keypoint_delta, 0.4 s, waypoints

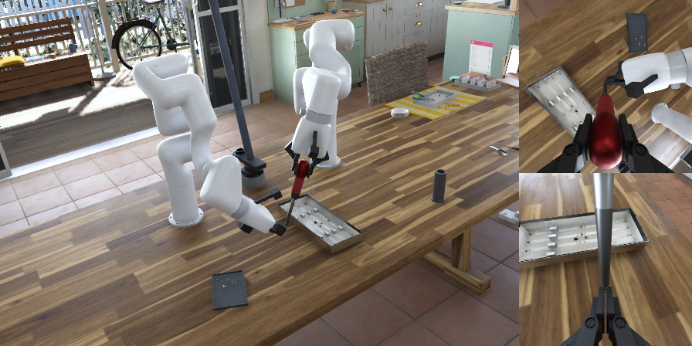R -15 838 1241, 68 69 23, 32 0 -95, 2. L 74 649 1273, -31 94 -11, -95 -31 3, 35. Camera 920, -4 46 89, 100 8 0

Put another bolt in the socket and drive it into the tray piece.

R501498500501499496498499505 L500499500533511499467489501
